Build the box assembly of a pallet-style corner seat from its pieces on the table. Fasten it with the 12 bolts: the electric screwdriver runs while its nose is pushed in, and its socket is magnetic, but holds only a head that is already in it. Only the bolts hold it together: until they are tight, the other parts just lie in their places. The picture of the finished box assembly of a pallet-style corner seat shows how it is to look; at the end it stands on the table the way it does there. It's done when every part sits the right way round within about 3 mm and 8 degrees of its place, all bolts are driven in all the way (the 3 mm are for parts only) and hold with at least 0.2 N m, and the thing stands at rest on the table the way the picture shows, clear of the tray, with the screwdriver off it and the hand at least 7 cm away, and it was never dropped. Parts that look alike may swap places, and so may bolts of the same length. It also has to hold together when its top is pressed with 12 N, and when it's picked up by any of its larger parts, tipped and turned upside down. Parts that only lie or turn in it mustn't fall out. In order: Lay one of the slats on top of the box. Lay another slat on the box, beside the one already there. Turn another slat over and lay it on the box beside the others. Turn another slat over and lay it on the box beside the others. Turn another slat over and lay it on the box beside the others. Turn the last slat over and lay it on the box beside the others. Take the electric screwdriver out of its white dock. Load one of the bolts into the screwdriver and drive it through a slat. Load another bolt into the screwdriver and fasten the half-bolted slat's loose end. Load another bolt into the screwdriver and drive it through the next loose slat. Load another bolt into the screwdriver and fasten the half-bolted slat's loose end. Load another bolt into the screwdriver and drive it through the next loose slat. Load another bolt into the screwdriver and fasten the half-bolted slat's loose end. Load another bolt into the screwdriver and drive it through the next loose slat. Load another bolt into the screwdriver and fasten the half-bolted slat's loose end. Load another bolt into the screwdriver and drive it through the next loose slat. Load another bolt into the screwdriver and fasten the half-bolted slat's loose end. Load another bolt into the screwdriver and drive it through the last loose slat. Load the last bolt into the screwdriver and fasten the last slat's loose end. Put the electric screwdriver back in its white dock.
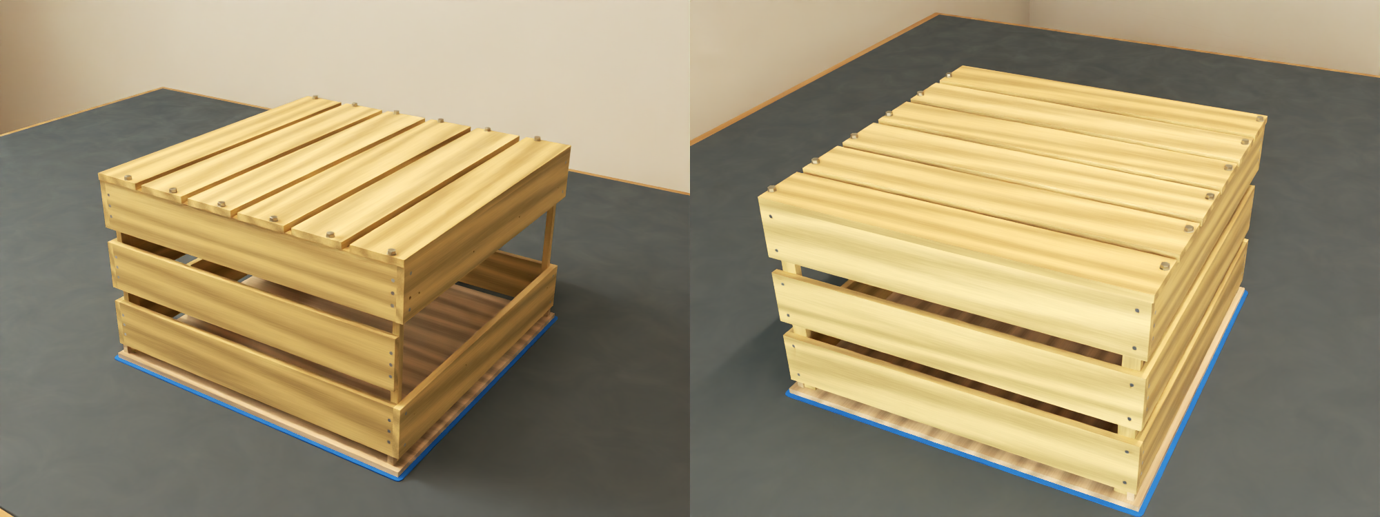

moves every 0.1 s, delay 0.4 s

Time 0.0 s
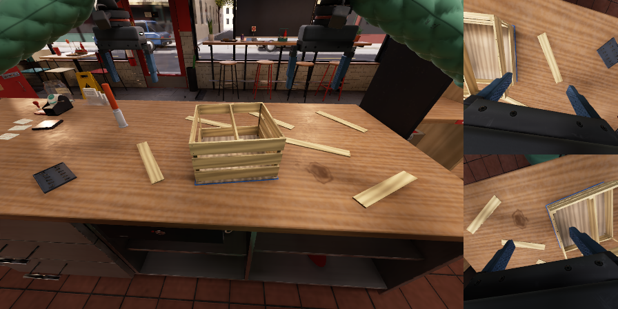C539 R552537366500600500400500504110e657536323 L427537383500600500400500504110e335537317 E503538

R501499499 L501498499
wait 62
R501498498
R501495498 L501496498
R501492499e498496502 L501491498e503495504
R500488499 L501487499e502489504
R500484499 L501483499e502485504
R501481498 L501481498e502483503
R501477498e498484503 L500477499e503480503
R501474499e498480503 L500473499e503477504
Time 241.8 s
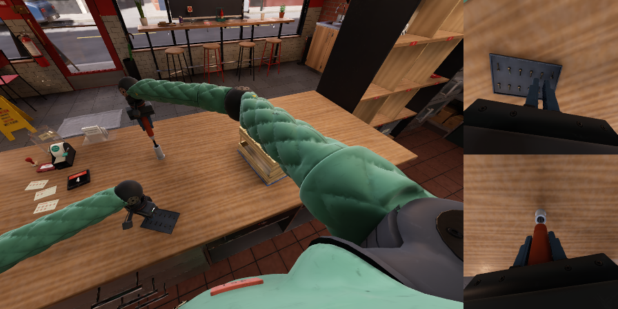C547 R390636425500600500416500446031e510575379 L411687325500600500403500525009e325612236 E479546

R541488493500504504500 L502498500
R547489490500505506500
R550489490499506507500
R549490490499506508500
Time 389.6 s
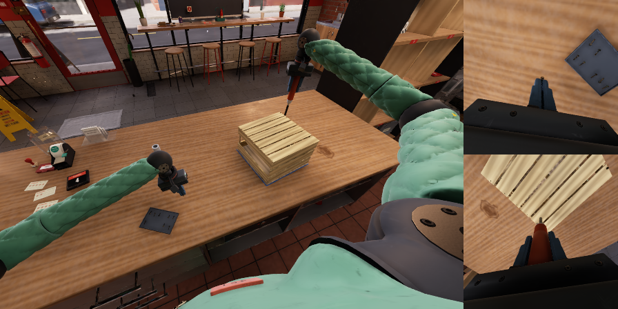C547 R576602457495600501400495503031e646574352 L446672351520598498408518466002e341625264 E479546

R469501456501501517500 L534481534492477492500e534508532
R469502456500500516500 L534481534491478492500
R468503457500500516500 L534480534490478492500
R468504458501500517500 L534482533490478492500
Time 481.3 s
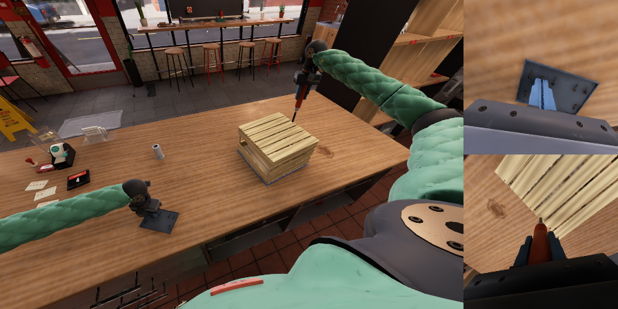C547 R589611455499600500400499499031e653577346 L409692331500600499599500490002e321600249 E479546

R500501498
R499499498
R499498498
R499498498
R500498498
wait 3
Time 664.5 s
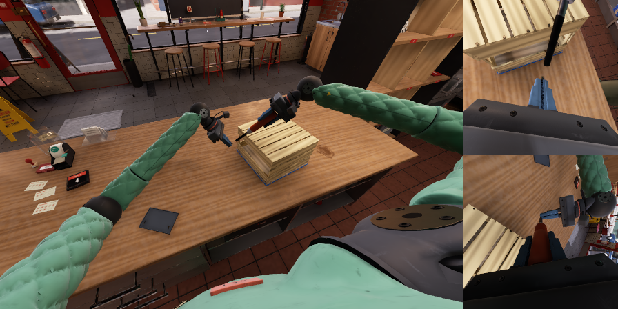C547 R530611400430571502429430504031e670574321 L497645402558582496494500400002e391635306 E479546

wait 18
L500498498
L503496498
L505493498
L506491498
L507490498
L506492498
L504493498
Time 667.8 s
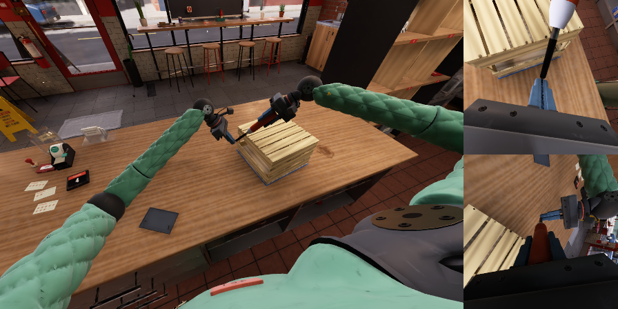C547 R531610400429571502429429504031e670574321 L502640402557582496494500400002e394633308 E479546

hold
L501495499
hold
L502495500
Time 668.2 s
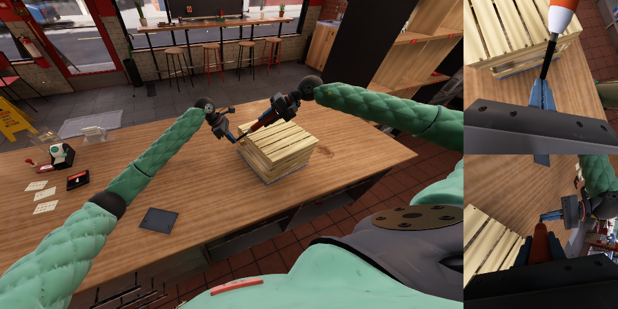C547 R531610400429571502429429504031e671574321 L503639401557582496494500400001e395633309 E479546

L503496499
hold
L503497497
hold
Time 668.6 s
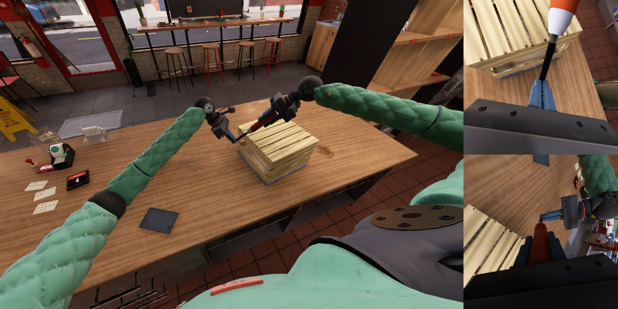C547 R531610400429570503430429504031e671573321 L503639402557582496494500400001e395632309 E479546

L500498497
L498498498
L498499498
R498499499 L499499498
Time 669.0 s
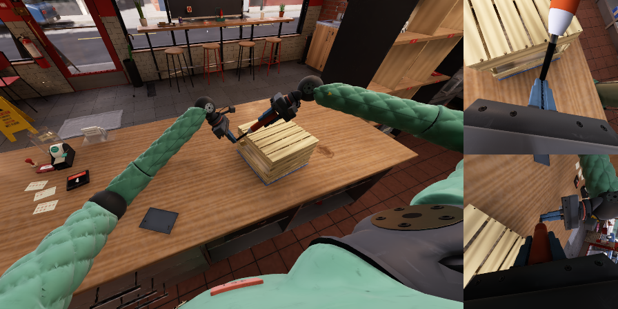C547 R531610400430571503429430504031e671573321 L503639402557582496494500400002e395632310 E479546

hold
hold
hold
hold
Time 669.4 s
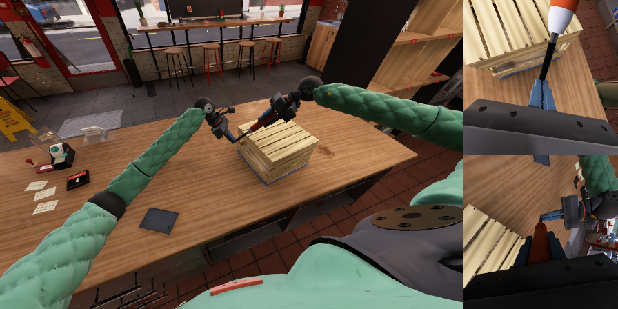C547 R531610400429571502429429504031e671574321 L503639402557582496494500400001e395633309 E479546

hold
hold
hold
hold
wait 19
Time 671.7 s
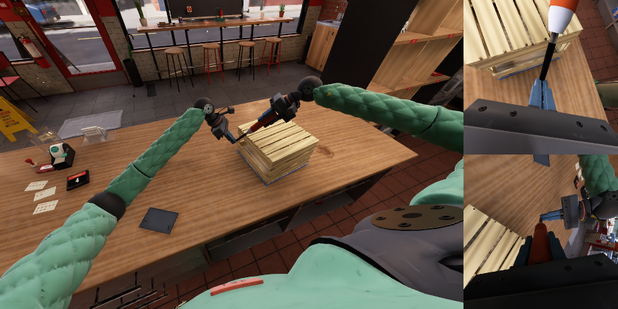C547 R531611400429571502429429504031e670574321 L502639402558582496494500400001e394633309 E479546

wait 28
L500499498500500499516
hold
L500498498500500500500
hold
hold
R501496498 L498500499
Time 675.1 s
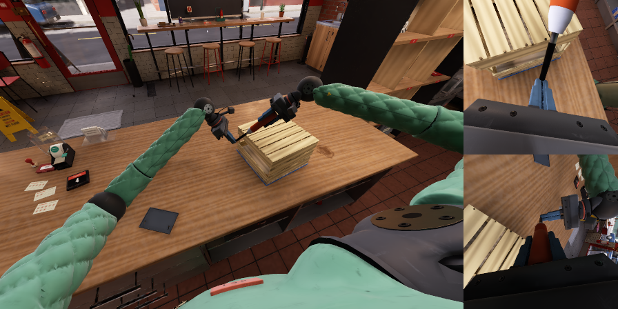C547 R531611400429571502429429504031e670574321 L502640402558582496494500400002e394633309 E479546

R502495498 L497501499
R504493498500499497500 L493502496
R507490497501497494500 L489504494501501500500
R509487496502496488500 L483507489504506500500
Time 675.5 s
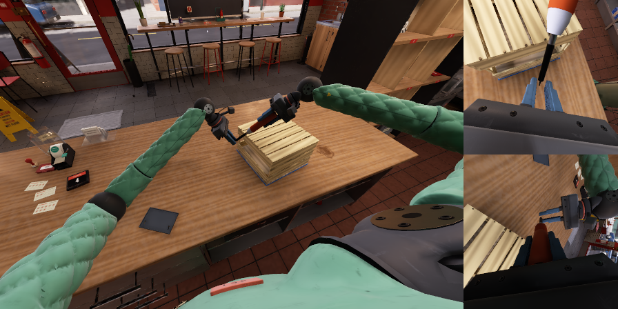C547 R530611400429571503430429504031e670574321 L503639401558582496494500400017e395633309 E479546

R511487493503494482500 L479509484508512501500e482500491
R509486491504492476500 L473511480514520502500
R508486489503490472500 L470511478519528503500
R505487487502490472500 L469511477521533504500
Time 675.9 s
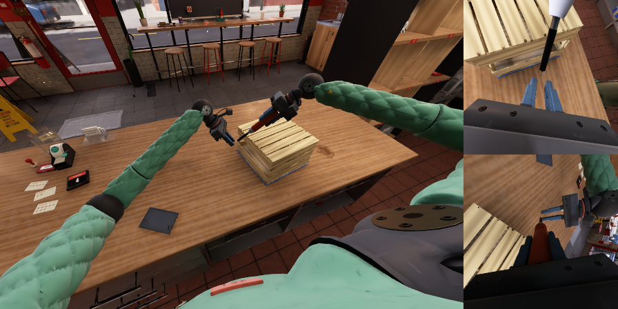C547 R532609399433574502426433502031e670573321 L500641400558582496493500400017e392634307 E479546

R504488486502490472500e466516539 L469511476523537504500
R501491486501491477500 L470510476523539504500
R499493487500493482500e475505527 L470511475522539504500
R499497490500495489500e484499518 L470511474521540504500
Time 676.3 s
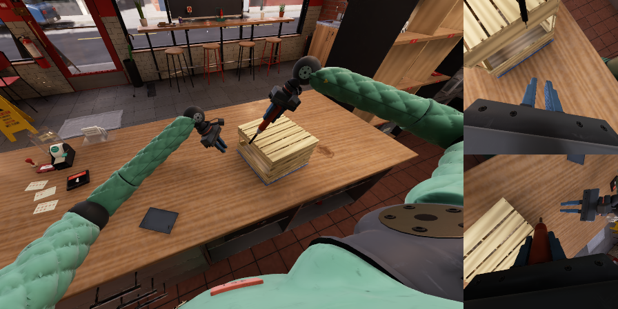C547 R537604397461592500408461490030e664578331 L490646393554584497465519408017e381634300 E479546

R499498494500497495500e492496510 L469511474520541504493
R500499496500499498500 L470510475519541504500
R500498498 L471510475519541505500
L471511475518541505500
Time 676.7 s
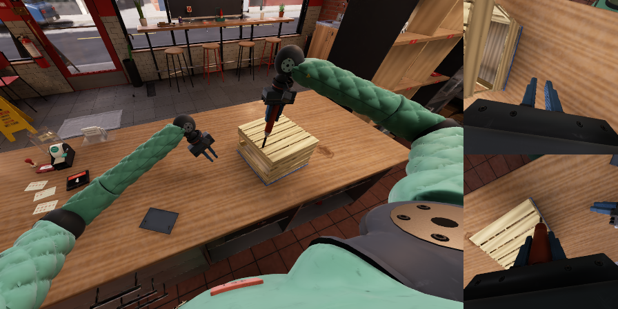C547 R539602391495600499403495478031e653582343 L477652382547588498423540451017e368632292 E479546

L470512475517542505500
L469512476516543504500e476484483
L468511476515543504500
L469510475514543505500
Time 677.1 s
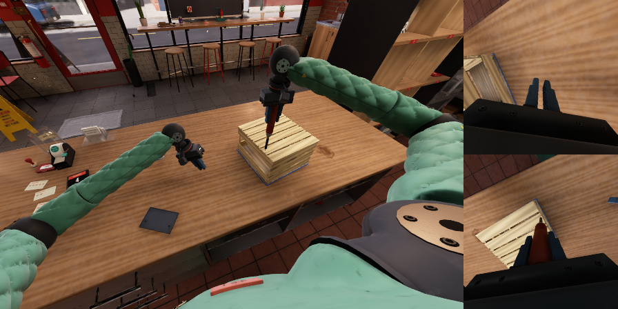C547 R539602390500600499403500475031e652580345 L465657372540592498410539517010e355627284 E479546

L469511474513544505500
L469511475512545505500
L470511475512544505500
L471511475511544505500
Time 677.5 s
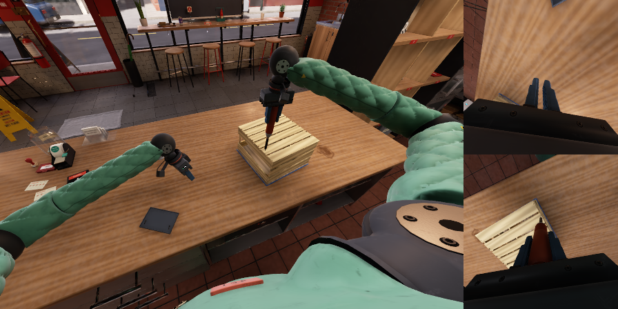C547 R539602390500600499403500475031e652580345 L452663362532595498438523575010e344621275 E479546

L470512474510545505500e482482482
L470512474508544505500
L470512475507544505500
L470513475507545505500
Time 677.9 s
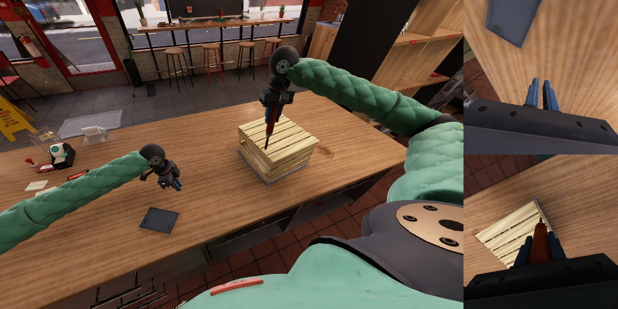C547 R539602391500600499403500475031e652580345 L439668351524597498496503600010e335614265 E479546

L470512475506545505500
L469512475505546506500
L471513476504545506500
L471514477503542505500
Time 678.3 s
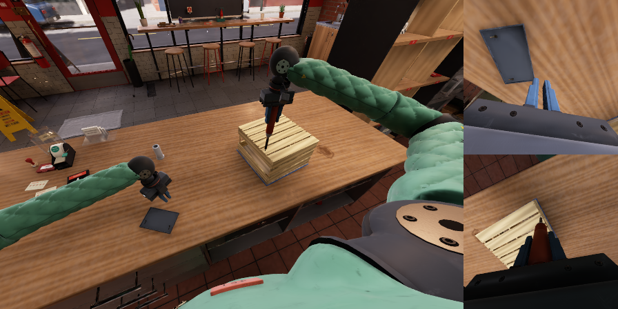C547 R539602391500600499403500475031e653580346 L426674341515599498558493581010e327607256 E479546

L474514479502535504500e491486486
L478513481501528503500
L483511485500518502500
L488508490500510502500
